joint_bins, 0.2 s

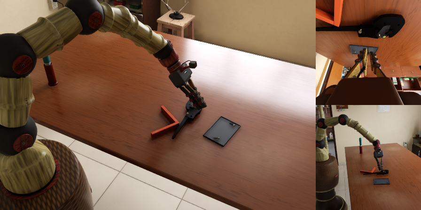R joints -15 17 53 62 -56 51 -69, 730 3 87, 32 -58 -75, 86 51 -2, 8. Torso joints 124. Base. Camera 57 -720 901, 41 64 -65, 84 -54 0

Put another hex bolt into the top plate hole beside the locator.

104 143 135 118 84 167 178 12 119 128 128 128
